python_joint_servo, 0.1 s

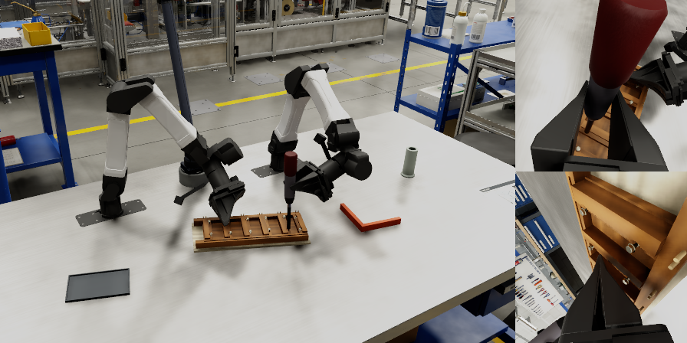R joints 65 9 133 3 135 -35, 326 -61 44, 82 6 -58, -58 12 -81, 0. L joints 6 22 100 48 23 101, 425 86 177, -2 -92 -39, -100 3 -1, 29. Camera 1417 -640 873, -75 47 -48, 52 85 2
right.servo_j([1.131, 0.158, 2.324, 0.052, 2.364, -0.615])
right.gripper.move(0.000)
left.servo_j([0.109, 0.379, 1.738, 0.831, 0.404, 1.768])
left.gripper.move(0.029)

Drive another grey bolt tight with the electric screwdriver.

left.servo_j([0.107, 0.391, 1.719, 0.866, 0.403, 1.737])
left.gripper.move(0.019)
